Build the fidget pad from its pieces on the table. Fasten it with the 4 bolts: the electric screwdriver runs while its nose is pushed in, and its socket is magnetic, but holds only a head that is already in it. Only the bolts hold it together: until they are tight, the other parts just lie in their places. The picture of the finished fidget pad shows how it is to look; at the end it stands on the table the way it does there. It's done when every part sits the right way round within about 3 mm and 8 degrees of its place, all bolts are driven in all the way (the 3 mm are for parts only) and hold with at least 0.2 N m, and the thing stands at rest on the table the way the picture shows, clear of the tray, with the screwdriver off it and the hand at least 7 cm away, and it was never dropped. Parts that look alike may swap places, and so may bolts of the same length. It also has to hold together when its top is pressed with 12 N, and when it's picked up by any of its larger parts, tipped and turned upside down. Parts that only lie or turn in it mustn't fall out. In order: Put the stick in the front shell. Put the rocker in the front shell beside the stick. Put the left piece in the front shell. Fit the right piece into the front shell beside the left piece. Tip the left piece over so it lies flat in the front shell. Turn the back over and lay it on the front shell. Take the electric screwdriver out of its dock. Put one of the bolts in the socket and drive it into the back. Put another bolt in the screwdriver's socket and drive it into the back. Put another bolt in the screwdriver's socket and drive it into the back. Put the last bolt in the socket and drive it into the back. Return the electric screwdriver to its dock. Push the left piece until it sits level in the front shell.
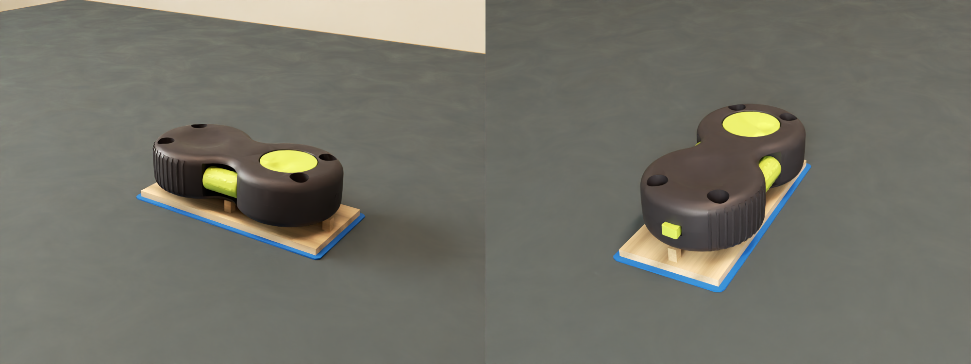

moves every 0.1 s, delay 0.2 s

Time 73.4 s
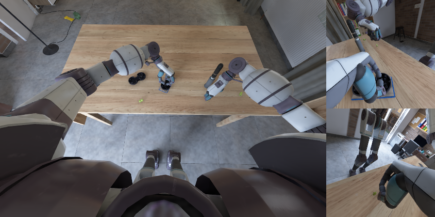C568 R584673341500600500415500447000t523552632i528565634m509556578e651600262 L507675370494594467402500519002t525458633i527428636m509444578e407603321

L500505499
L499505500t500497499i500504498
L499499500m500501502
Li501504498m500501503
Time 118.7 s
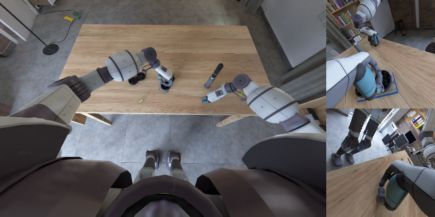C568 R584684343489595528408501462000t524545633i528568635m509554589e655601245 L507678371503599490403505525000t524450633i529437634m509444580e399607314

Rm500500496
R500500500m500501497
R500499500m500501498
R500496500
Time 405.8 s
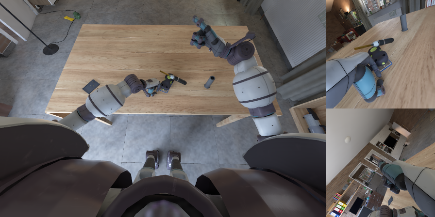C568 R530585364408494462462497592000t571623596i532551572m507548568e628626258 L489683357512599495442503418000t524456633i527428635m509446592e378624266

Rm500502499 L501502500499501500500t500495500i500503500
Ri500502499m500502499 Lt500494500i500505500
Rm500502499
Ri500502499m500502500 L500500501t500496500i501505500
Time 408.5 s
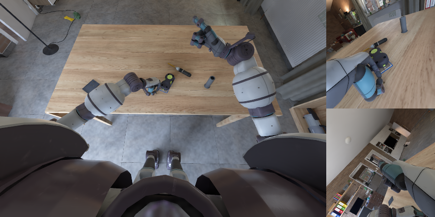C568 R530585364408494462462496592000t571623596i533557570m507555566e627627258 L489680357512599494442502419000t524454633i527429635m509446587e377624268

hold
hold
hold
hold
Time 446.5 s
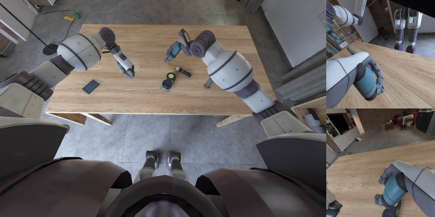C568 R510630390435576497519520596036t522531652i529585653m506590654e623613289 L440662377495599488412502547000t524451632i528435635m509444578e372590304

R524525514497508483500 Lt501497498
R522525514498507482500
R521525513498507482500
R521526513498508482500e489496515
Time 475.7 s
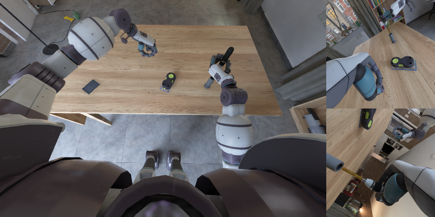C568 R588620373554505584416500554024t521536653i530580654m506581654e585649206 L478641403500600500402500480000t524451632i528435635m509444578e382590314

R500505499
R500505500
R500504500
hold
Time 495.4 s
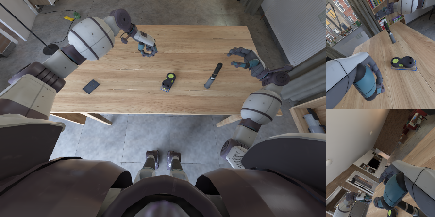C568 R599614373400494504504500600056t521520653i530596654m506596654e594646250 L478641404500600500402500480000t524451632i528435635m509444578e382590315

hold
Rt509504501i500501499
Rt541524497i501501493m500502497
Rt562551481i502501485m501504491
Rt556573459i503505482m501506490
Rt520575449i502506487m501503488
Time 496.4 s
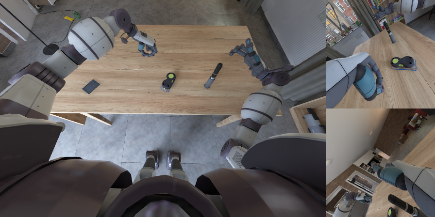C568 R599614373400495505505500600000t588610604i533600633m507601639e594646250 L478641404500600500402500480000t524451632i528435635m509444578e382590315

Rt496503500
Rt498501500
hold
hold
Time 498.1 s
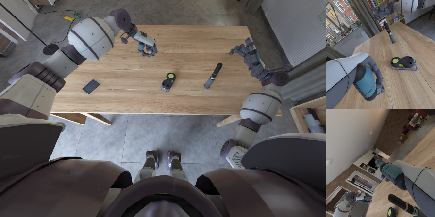C568 R597614373400495505505500600000t583618599i533600630m507605637e593647250 L478641404500600500402500480000t524451632i528435635m509444578e382590315

R466503494e480508488
R467508494e491505481
R473513496e498503480
R481522498
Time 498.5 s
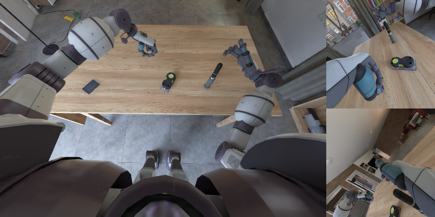C568 R587614371400495505505500600000t583618599i533600630m507605637e587649246 L478641403500600500402500480000t524451632i528435635m509444578e382590315

R487529500e501501486
R491530500i500493495m500492494e508499486
R495529498i500492494
R494525496t498501499i500493495m500492495
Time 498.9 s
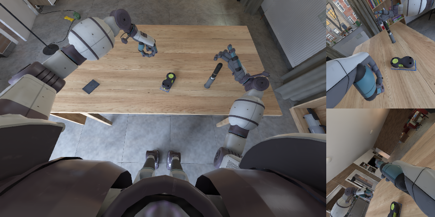C568 R577622370400495504504500600000t583618599i533600630m507605637e586651239 L478641403500600500402500480000t524451632i528435635m509444578e382590315

R493516497t496502499i500494497m500493497
R493508498t494503499i500494497m500493496
R495503498t494503499i499493496m500492496
R498501499t494503499i499493496m500492495
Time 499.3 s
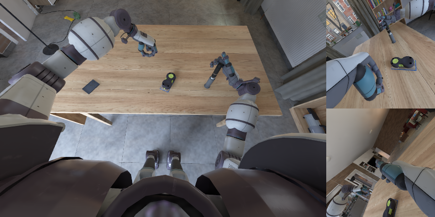C568 R575632369400494505505499600000t581619598i533591623m507595631e585651236 L478641404500600500402500480000t524451632i528435635m509444578e382590315

Rt495502499i500495496m500494496
Rt496502499
Ri500498499m500498499
Rt498501499i500499499m500499499
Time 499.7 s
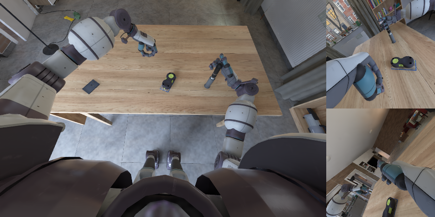C568 R574633368400495505505500600000t573622597i532582618m507585624e585651235 L478641404500600500402500480000t524451632i528435635m509444578e382590315

Rt499500500
Rt502499500i500497497m500497497
Rt503499501i500496497m500496496
Ri500496496m500495496
Rt500499500i500496496m500495495
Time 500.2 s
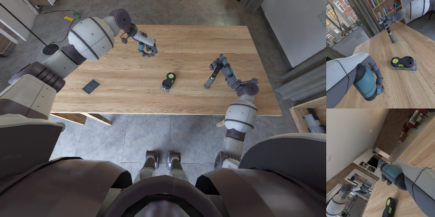C568 R574633368400495504505500600000t573622596i533578615m507581621e585651235 L478641404500600500402500480000t524451632i528435635m509444578e382590315

Rt499500499i500496496m500495495
Rt498501499
Ri500497497m500497497
Rt498501500i500497497m500497496
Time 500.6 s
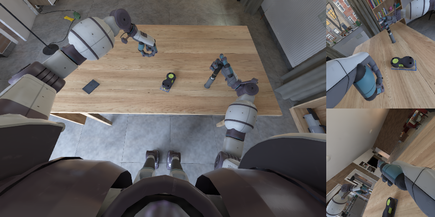C568 R574633368400495505505500600000t573622596i533574610m507575615e585651235 L478641404500600500402500480000t524451632i528435635m509444578e382590315

Ri500497497
Ri500498497m500497496
Ri499498497m500498496
Ri499498497m500498496
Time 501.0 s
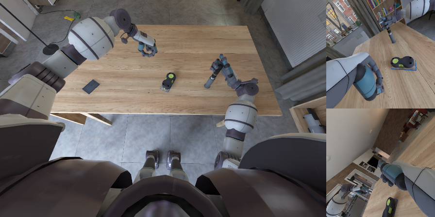C568 R574633368400495505505500600000t571623596i533571608m507572611e585651235 L478641404500600500402500480000t524451632i528435635m509444578e382590315

Ri500498497m500498496
Ri500498497m500498496
Ri500498497m500498496
Ri500498497m500498496
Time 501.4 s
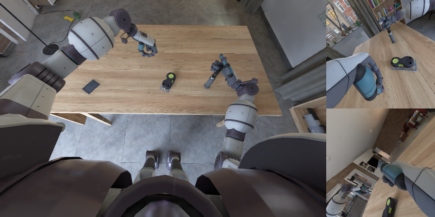C568 R574633368400495505505500600000t571623596i532568604m507569606e585651235 L478641404500600500402500480000t524451632i528435635m509444578e382590315

Ri500498497m500498496
Ri500498497m500498496
Ri500498497m500499496
Ri500498497m500499496
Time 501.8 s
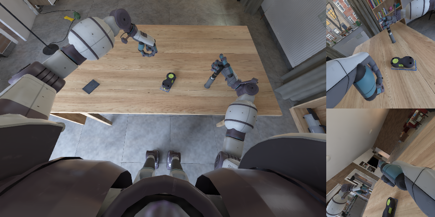C568 R574633368400495504504500600000t571623596i532566601m507567601e585651235 L478641404500600500402500480000t524451632i528435635m509444578e382590315

Ri500498497m500499496
Ri500498497
Ri500499497m500499496
Ri500499497
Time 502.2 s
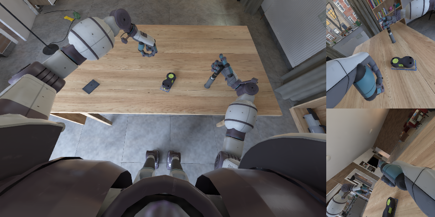C568 R574633368400495504504500600000t571623596i532564599m507565598e585651235 L478641404500600500402500480000t524451632i528435635m509444578e382590315

Ri500499497m500499496
Ri500499497
Ri500499497m500499496
Ri500499497
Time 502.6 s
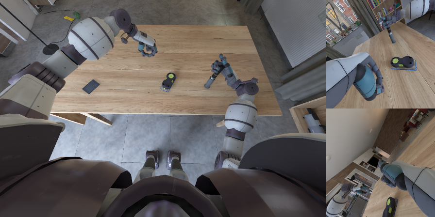C568 R573633368400495504504500600000t571623596i532563597m507564596e585651235 L478641404500600500402500480000t524451632i528435635m509444578e382590315

Ri500499497m500499496
Ri500499497
Rt503499501i500499497m500499496
Rt507497501i500499497
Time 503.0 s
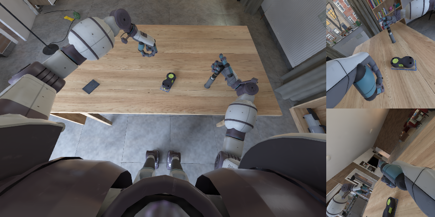C568 R573633368400495504504500600000t571623596i532562596m507562595e585651235 L478641404500600500402500480000t524451632i528435635m509444578e382590315

Rt509496502i500499497m500499496
Rt509496502i500499497
Rt506497501i500499497m500499496
Ri500499497
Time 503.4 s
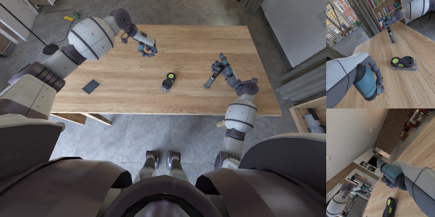C568 R573633368400495504504499600000t579620598i532560594m507560593e585651235 L478641404500600500402500480000t524451632i528435635m509444578e382590315

Ri500499497
Ri500499497m500499496
Ri500499497
Ri500499496
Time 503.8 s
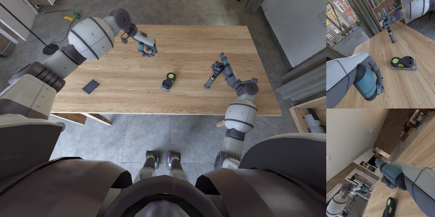C568 R573633368400495504504499600000t583618598i532558593m507559592e585651235 L478641404500600500402500480000t524451632i528435635m509444578e382590315

Rm500499496
hold
Ri500499496
Rm500500496
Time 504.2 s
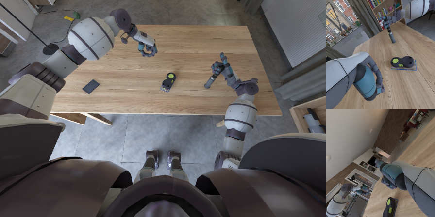C568 R573633368400495504504499600000t584617598i532557591m507558590e585651235 L478641404500600500402500480000t524451632i528435635m509444578e382590315

hold
Rm500500496
Ri501499496m500500496
hold
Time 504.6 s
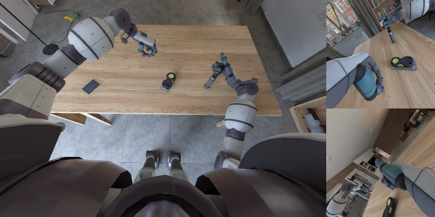C568 R573633368400495504504499600000t584617598i531556590m507557590e585651235 L478641404500600500402500480000t524451632i528435635m509444578e382590315

Rm500500496
Rm500500496
hold
Rm500500496
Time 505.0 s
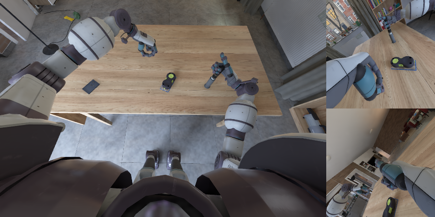C568 R573633368400495504504499600000t584617598i532555589m507556589e585651235 L478641404500600500402500480000t524451632i528435635m509444578e382590315

Ri500500496
hold
Rm500500496
Ri500500496
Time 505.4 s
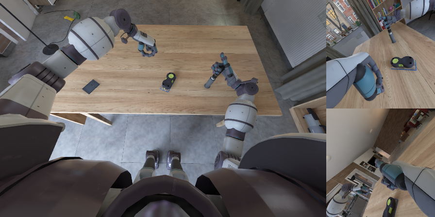C568 R573633368400495504504499600000t584617598i532555589m507555588e585651235 L478641404500600500402500480000t524451632i528435635m509444578e382590315

R501500500 L498500498501498500500
R501499500m500500496 L495500495502496499500
R500497502i500500496 L489500489504492499500
R499494505 L484499484506488499500
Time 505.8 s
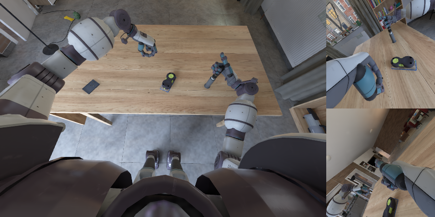C568 R573633368400494504504499600000t584617598i532554588m507555588e585651235 L477641403499600501402500478000t524451632i528435635m509444578e381590314

R498489507i500500496m500500496 L479498481508485498500
R498482507 L476498479508484498500
R498472505i500500496m500500496 L476499477508483498500
R498463503500500498500 L478500477509483498500
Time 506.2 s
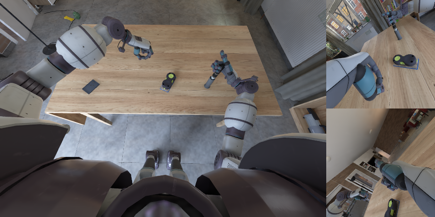C568 R572630371400494504504500600000t584617598i532553588m507554586e585651237 L470640397500600510408504461000t524450632i528435635m509444578e371590304

R500454501m500500496 L478501477509483498500
R500448500i501500496 L478501477509483498500
R496449500m501501496 L478501477509483498500
R489454500501498499500m501501496 L478501478509483498500
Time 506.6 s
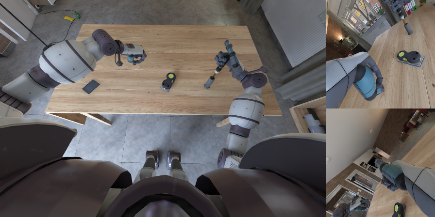C568 R572614372400495504504501600000t584617598i531553587m507552585e589650239 L461640388499598521420512441000t524450632i528435635m509444578e358588287

R477465500501496499500i500500496e501498514 L480501481508484499500e486502467
R466475500501494500500m500501496 L483501485507486499500
R455487501500492500500 L487501490505490500500
R449493500500491500500m500501496 L491501494503494500500
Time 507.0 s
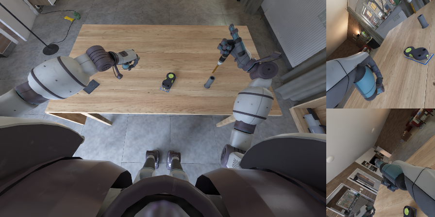C568 R566597372400496501501500600000t585617598i532552586m507552584e593648244 L452639381495594532436522426000t524450632i528435635m509444578e350589272

R446495499500491500500i500500496 L495500498
R446496499500491499500m500501496
R446496500500490499500e483501517
R446497501500490499500m500501496e494498516
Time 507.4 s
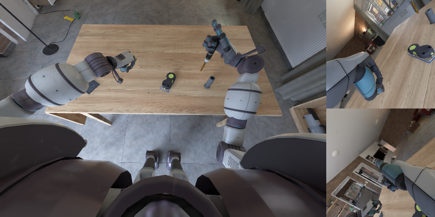C568 R545593371401495488488500599000t585617598i532552586m507551583e588649248 L449640378493593536442525422000t524450632i528435635m509444578e349590266

R445495501500491499500e504496516
R446495499501491499500m500501496
R448494499501491499500e493497520
R447493499500491499500m500501496e502493522
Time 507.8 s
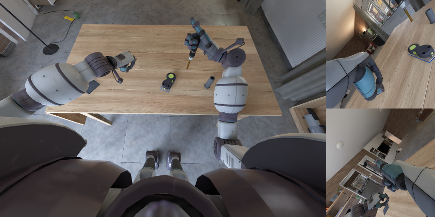C568 R522592370403495475475500597000t585617598i531552586m507551583e585648255 L449640378493593535442525422000t524450632i528435635m509444578e349589266

R445494498500491499500e502492523
R444496496500491499500
R444496496500491499500m500501496e496493525
R444495496500491499500e498490527
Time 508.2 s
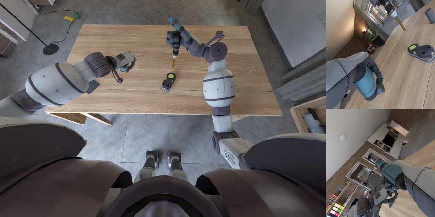C568 R500590368408495461461500592000t585617598i531552586m507551583e583646264 L449640378493593535442525422000t524450632i528435635m509444578e349590266

R451497497501492499500e504488528
R459496499501493500500e500489525
R471498500500496499500m501501496
R481498500500498499500
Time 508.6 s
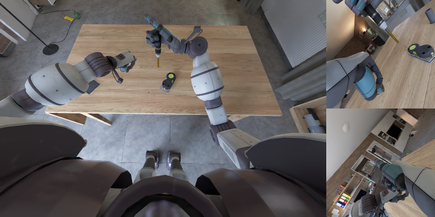C568 R479588366414495449449500586000t585617598i531552585m507551582e581642275 L449640378493593535442525422000t524450632i528435635m509444578e349589266

R491500500 L500500499
hold
R501499500m500501496
hold
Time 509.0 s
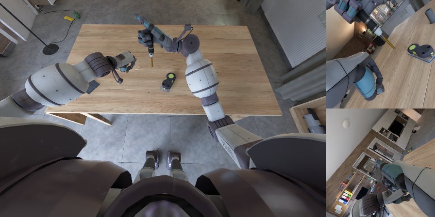C568 R472587366416495447447500585000t585617598i531551585m507551582e579641280 L449640378493593535442525422000t524450632i528435635m509444578e349589266

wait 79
Rm500501496
hold
hold
hold
hold
